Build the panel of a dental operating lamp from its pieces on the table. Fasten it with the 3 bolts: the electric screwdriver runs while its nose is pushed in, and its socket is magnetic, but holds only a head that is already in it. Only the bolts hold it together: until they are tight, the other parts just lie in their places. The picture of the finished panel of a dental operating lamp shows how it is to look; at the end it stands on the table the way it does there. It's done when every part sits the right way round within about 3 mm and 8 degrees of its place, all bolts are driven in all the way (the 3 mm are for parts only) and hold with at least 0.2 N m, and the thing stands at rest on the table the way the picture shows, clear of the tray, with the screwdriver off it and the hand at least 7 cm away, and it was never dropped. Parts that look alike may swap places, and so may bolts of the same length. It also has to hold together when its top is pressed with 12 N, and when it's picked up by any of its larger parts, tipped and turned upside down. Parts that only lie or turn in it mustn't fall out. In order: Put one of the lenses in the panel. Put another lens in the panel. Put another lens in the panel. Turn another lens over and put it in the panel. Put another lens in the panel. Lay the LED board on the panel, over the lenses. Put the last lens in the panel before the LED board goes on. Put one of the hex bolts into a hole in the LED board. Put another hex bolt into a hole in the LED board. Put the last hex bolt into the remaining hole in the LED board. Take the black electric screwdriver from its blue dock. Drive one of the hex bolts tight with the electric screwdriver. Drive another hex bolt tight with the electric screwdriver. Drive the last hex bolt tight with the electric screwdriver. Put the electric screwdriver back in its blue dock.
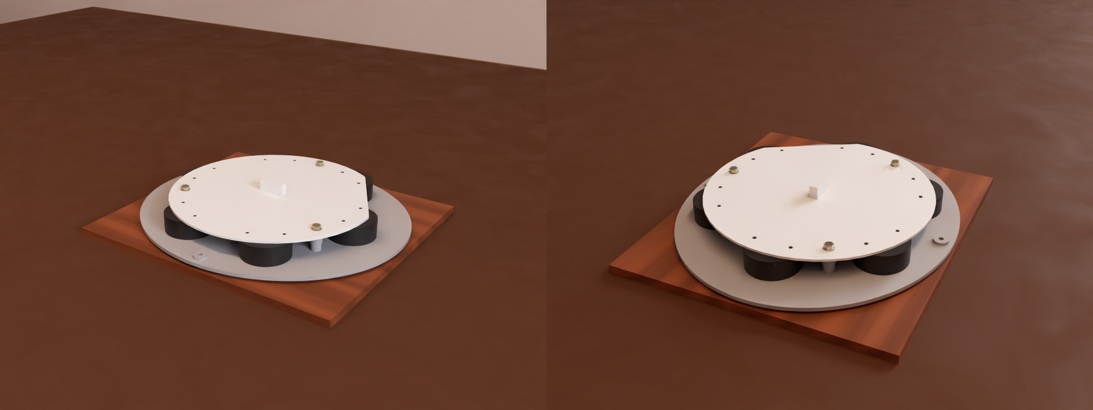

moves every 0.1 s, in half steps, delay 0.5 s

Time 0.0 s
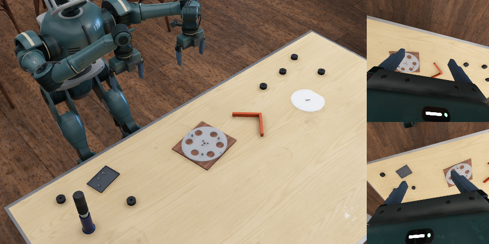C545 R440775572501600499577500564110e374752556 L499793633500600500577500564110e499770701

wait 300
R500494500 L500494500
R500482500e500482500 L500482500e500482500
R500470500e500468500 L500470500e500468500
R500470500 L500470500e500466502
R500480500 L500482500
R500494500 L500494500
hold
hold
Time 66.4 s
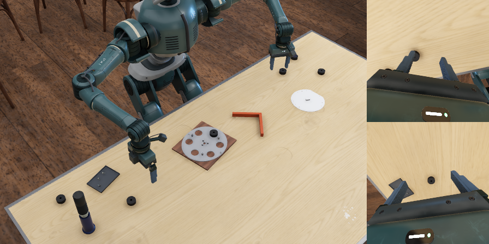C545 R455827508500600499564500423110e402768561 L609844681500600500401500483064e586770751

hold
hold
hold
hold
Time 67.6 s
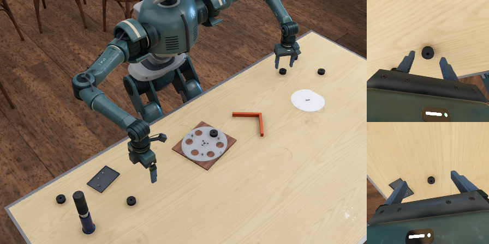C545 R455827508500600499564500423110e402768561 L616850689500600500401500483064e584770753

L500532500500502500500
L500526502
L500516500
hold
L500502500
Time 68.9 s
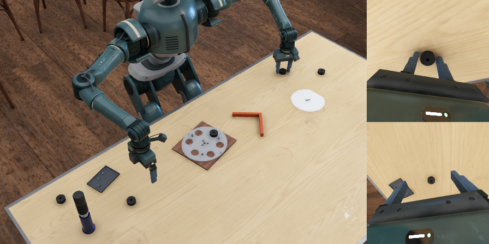C545 R455827508500600499564500423110e402768561 L615858689500600500401500484041e586771751

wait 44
L500498500
L500492500
L502480500
L500466500
L496454496
L488450483
L479456470
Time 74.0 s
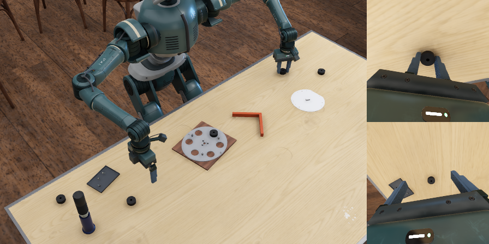C545 R455827508500600499564500423110e402768561 L615858689500600500401500484035e586771751

L464470450
L455486432500502500500
L445496421500504500500
L443500420500504500500e538502440
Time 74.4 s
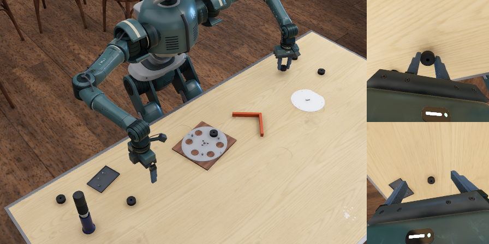C545 R455827508500600499564500423110e402768561 L615851689500600500401501484035e584770753

L441500416
L440498414500502500500e538502422
Re500506500 L443498418500504502500
L443498416e531504412
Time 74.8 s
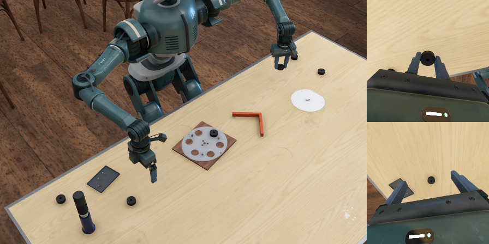C545 R455827508500600499564500423110e402768561 L608844678501600500401501485035e588771749

L441500416498504500500
L443496416
L441500416500502500500
L443500416500502500500e505504395
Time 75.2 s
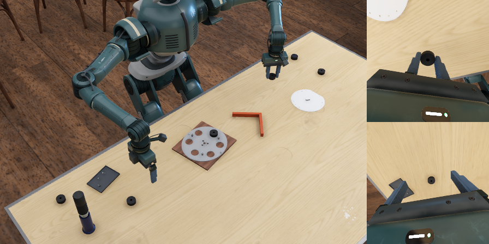C545 R455827508499600500564500423110e402766561 L595844660501600501401501487035e596772733

Re500496500 L443502416500504502500
L443500416e489506399
Re500492500 L441500416498504500500
L441502416
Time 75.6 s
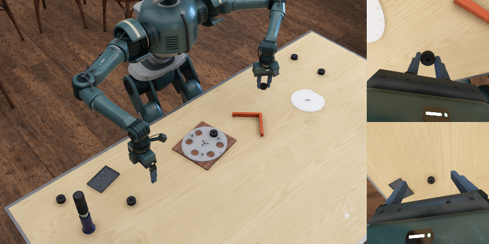C545 R455827508500600499564500423110e402768561 L582844642501600500401501490035e601773713

L442498414498502500500
L443502416500502500500
L442500414498504500500
L441500418498504500500
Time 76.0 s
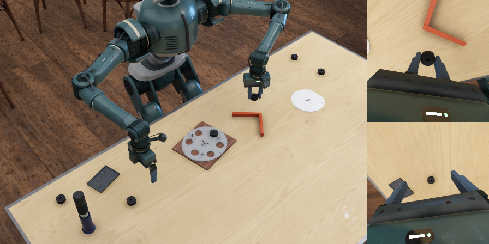C545 R455826508500600499564500423110e402768561 L570844623500600501400500492035e601774690

L441498418
L443498420500504500500
L443500420
L443502416498502500500
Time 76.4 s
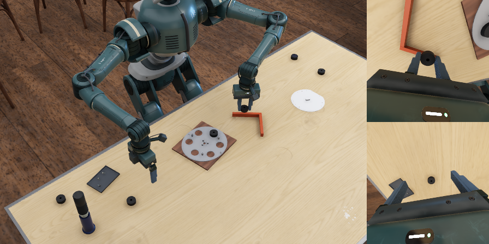C545 R455827508499600499564500423110e402767561 L559844607500600501400500494035e593775669

L448506425498502498500
L455512434498504500500
L471522455498502500500
L483526472
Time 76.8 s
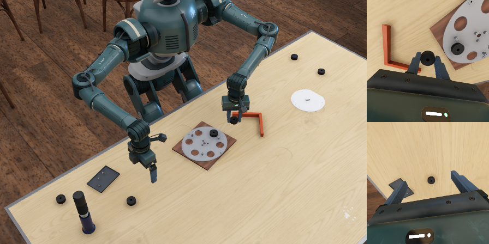C545 R455827508500600499564500423110e402767561 L544844587500600501400500497035e581777651

L495524487
L500518496
hold
L502502500
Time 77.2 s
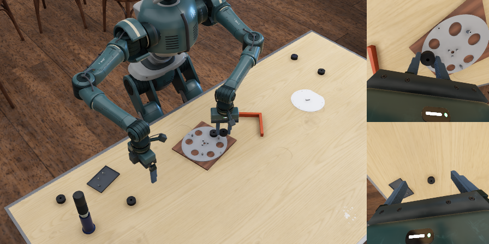C545 R455827508500600499564500423110e402767561 L532845570500600501400500499035e564779637

hold
hold
L500500500
hold
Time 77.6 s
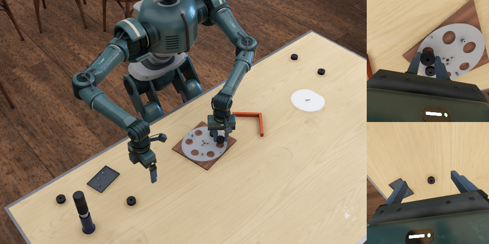C545 R455827508500600499564500423110e402767561 L530850566500600501400500499035e558782635

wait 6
L500504500
L500510500
L500518500
L498522500
L498522500
L500516498
L502508498498500500500
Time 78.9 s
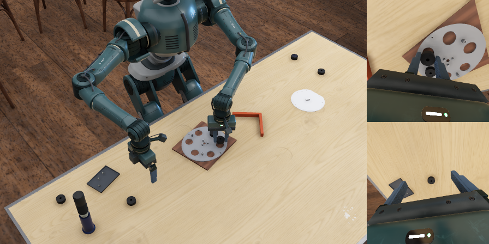C545 R455827508500600499564500423110e402767561 L530851566500600501400500499035e558782635

L500506500
hold
hold
hold
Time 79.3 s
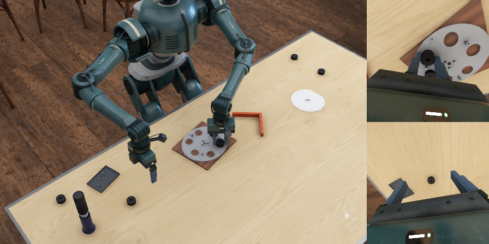C545 R455827508500600499564500423110e402767561 L530855566500600501400500499035e557784635

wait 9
L500502500500500500514
L500502500500500500507
hold
hold
hold
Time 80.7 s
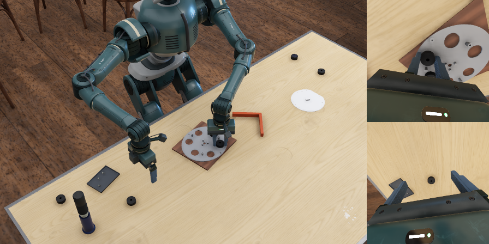C545 R455827508500600499564500423110e402767561 L530856566500600500400500499035e557785635

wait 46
L500496500
L500488500
L502476502
L506464503
L515458512500502500500
L529460527502504500500
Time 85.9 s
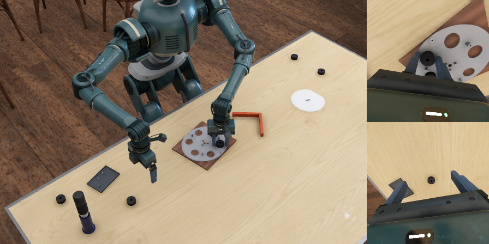C545 R455827508500600499564500423110e402767561 L530857566500600500400500499042e557785635

L547470541500506500500
L560486556500508500500
L571494565502508500522
L576498570502510500500
